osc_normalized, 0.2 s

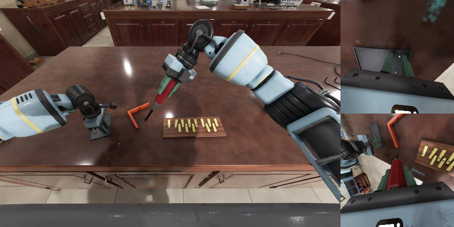R 552 20 222, -22 55 -81, 30 -75 -59, 33. L 518 320 20, 0 0 -100, -99 -15 0, 23. Base. Head 0 50. Camera 204 0 508, 64 0 -77, 0 -100 0

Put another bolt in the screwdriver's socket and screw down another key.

[0.000, 0.000, 0.000, 0.000, 0.000, 0.000, 1.00, -0.005, 0.002, -0.022, 0.000, 0.000, 0.000, 0.58, 0.000, 0.000, 0.000, 0.000, 0.000]
